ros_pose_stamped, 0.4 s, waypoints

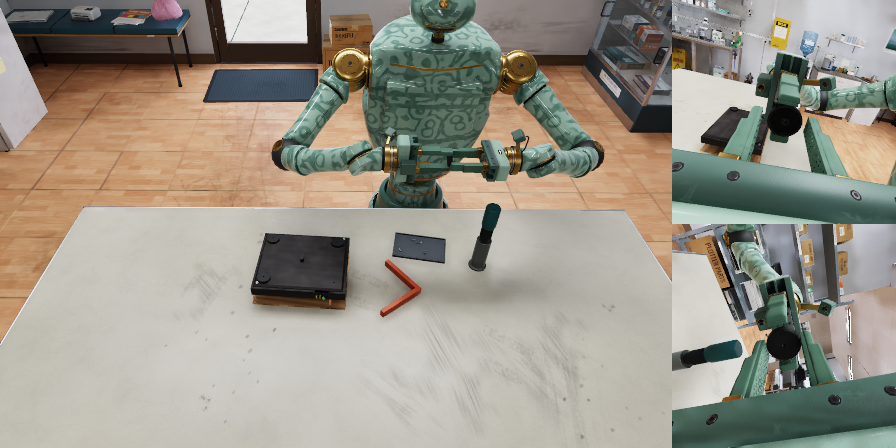R 471 -4 318, -1 100 0, 1 0 100, 35. L 471 15 317, 1 -100 0, -100 -1 0, 46. Base. Camera 1440 -239 991, -73 -2 -68, -3 100 0
right_pose: {position: {x: 0.4711, y: -0.0039, z: 0.3183}, orientation: {x: 0.000, y: -0.708, z: -0.706, w: 0.004}}
right_gripper: {position: 0.0349}
left_pose: {position: {x: 0.4705, y: 0.0152, z: 0.3173}, orientation: {x: 0.505, y: -0.497, z: 0.501, w: 0.497}}
left_gripper: {position: 0.0457}
base: {forward: 0.0000, left: 0.0000, turn_left: 0.000}

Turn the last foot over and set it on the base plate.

right_pose: {position: {x: 0.4743, y: -0.0218, z: 0.3154}, orientation: {x: 0.000, y: -0.717, z: -0.697, w: 0.004}}
right_gripper: {position: 0.0289}
left_pose: {position: {x: 0.4696, y: 0.0325, z: 0.3172}, orientation: {x: 0.507, y: -0.499, z: 0.499, w: 0.495}}
